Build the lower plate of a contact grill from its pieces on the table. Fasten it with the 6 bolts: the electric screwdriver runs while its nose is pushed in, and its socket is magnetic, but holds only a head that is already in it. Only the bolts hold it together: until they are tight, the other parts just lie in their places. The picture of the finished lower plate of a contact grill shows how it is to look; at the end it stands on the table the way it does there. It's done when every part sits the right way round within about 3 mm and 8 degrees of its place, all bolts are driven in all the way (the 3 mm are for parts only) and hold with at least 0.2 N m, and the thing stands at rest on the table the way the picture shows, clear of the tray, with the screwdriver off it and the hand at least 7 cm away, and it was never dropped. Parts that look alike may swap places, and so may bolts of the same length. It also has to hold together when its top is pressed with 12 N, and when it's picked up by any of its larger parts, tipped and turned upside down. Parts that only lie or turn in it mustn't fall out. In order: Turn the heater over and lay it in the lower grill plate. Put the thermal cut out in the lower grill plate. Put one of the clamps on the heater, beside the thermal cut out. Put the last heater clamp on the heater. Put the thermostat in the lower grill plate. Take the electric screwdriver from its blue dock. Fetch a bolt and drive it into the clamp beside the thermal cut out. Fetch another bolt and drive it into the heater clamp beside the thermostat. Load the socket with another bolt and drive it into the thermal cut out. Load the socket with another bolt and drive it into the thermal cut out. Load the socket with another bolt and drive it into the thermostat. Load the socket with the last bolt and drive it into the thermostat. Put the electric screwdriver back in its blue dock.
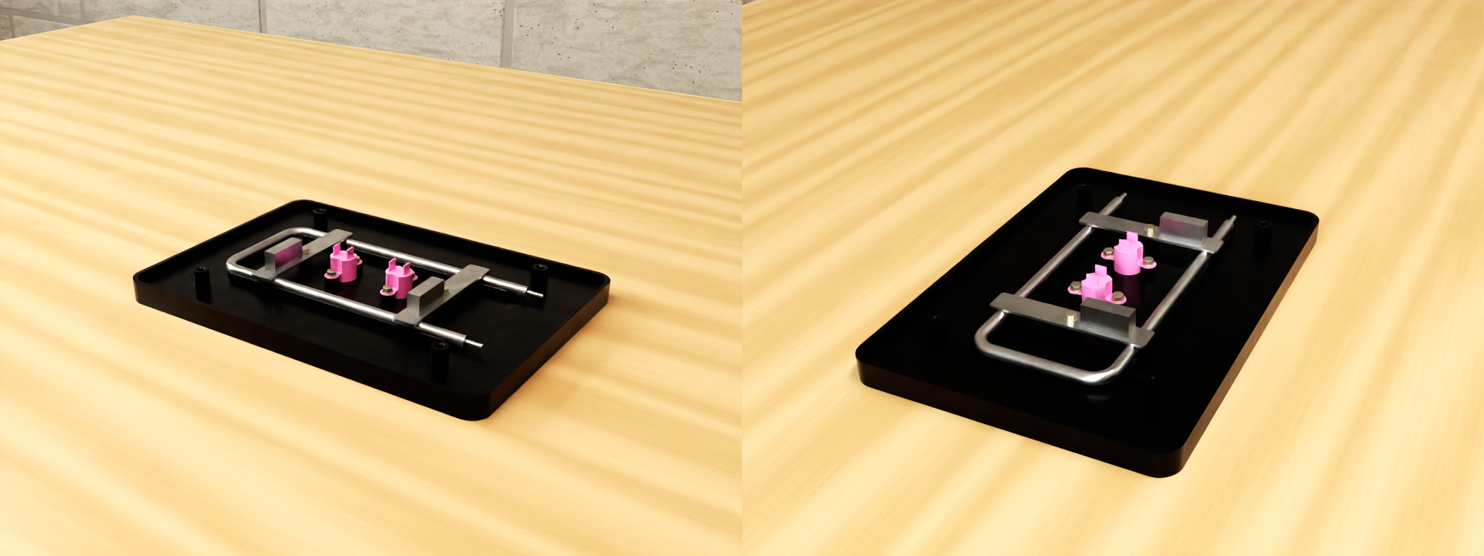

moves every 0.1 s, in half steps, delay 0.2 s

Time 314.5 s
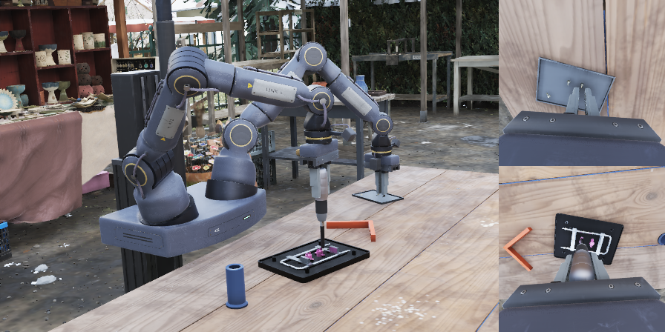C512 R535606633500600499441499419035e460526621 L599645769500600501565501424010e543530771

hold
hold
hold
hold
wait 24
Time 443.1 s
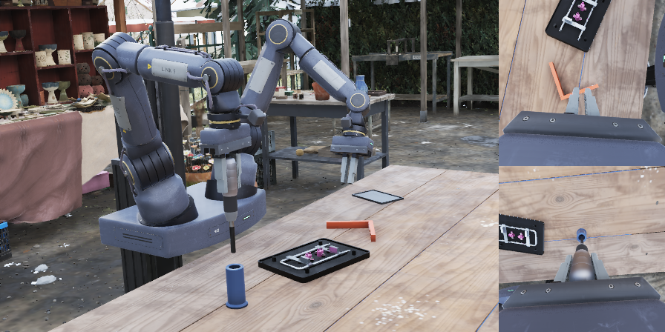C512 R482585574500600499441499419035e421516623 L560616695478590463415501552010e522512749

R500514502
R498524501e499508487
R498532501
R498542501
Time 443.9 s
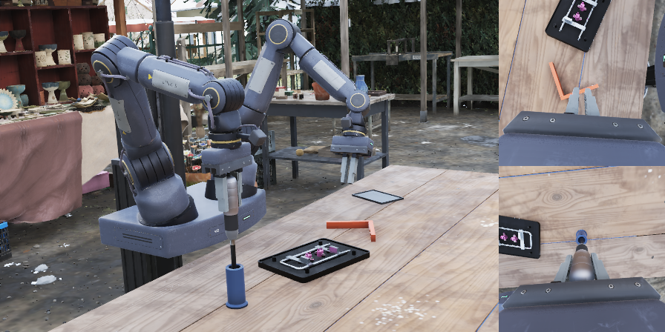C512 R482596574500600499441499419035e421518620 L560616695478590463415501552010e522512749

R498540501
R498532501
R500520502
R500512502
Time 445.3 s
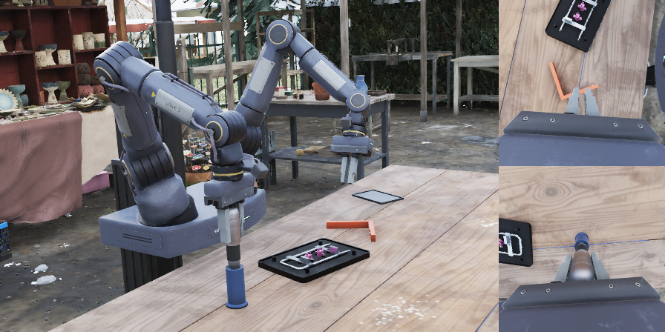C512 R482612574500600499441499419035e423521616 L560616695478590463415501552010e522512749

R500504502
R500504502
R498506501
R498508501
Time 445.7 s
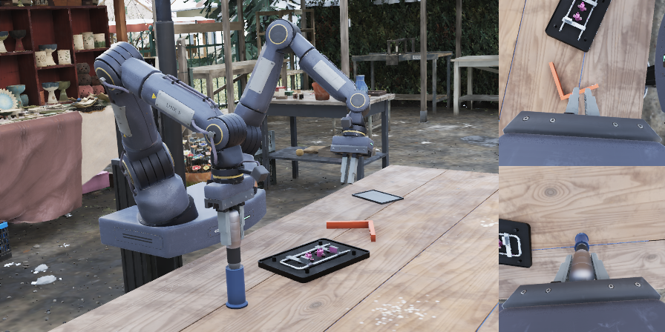C512 R482613574500600498441499419035e423521616 L560616695478590463415501552010e522512749

R500496502
hold
hold
hold
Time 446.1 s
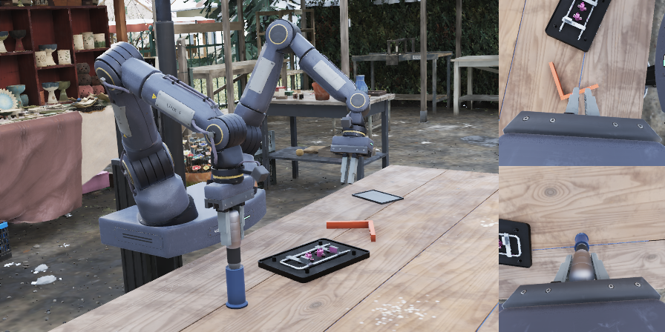C512 R482613574500600499441499419035e423521616 L560616694478590463415501552010e522512749

hold
hold
R498498501500500500525
hold
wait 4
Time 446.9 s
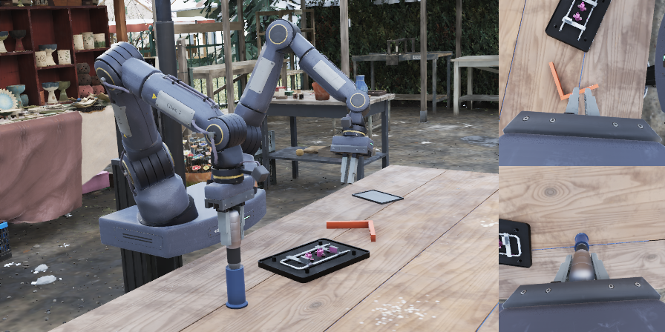C512 R482613574500600499441499419040e423521616 L560616695478590463415501552010e522512749

hold
R500494502
R499484504
R500466502
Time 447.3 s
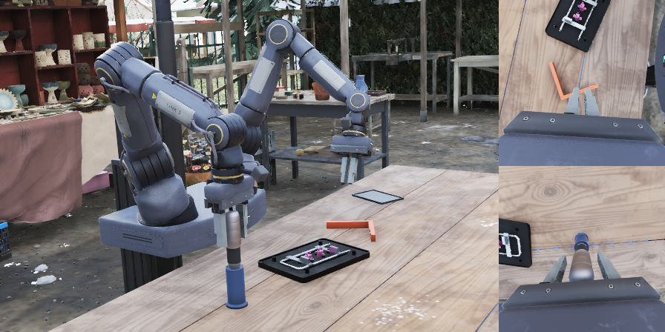C512 R482613574500600499441499419060e423521616 L560616695478590463415501552010e522512749

R498450501
R498438501
R499430504
R500428502
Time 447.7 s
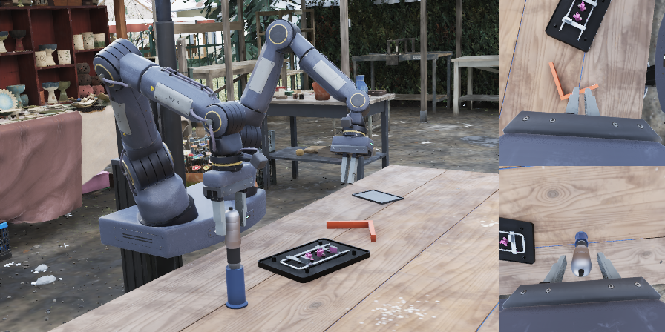C512 R482605574500600499441499419060e422519618 L560616695478590463415501552010e522512749

R500438502
R498452500
R498468501
R500482502
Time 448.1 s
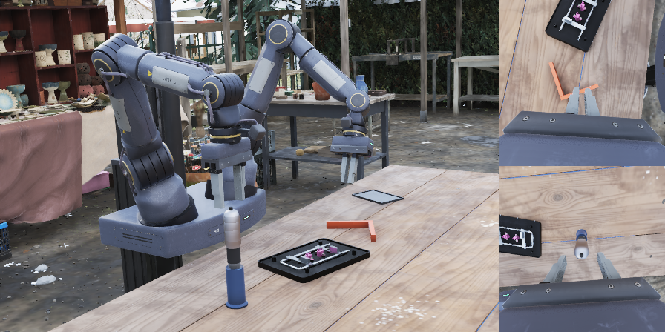C512 R482591574500600498441499419060e421517622 L560616695478590463415501552010e522512749

hold
hold
hold
hold
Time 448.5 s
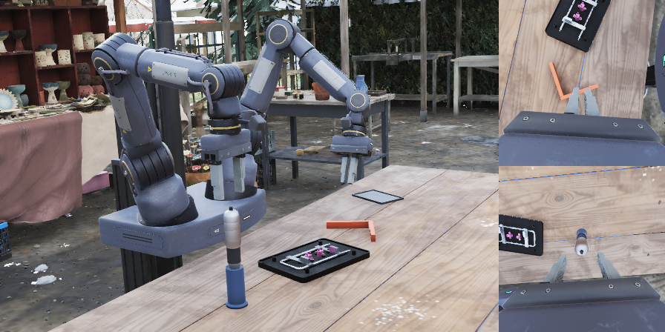C512 R482588574500600499441499419060e421516623 L560616695478590463415501552010e522512749

hold
hold
hold
hold
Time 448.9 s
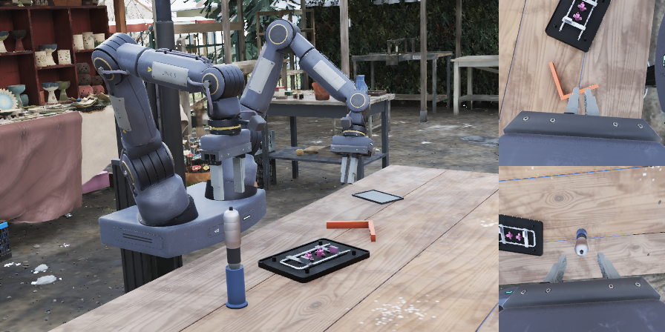C512 R482588574500600499441499419060e421516623 L560616695478590463415501552010e522512749

hold
hold
hold
hold
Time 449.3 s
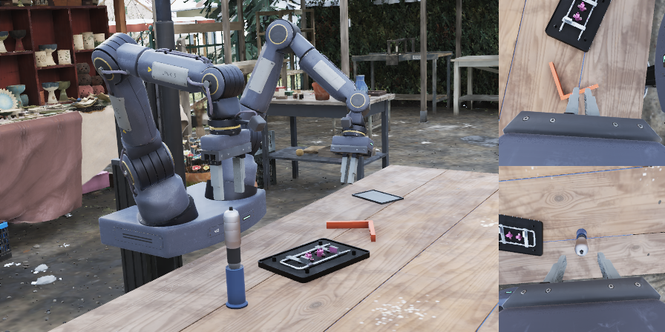C512 R482588574500600499441499419060e421516623 L560616695478590463415501552010e522512749

done
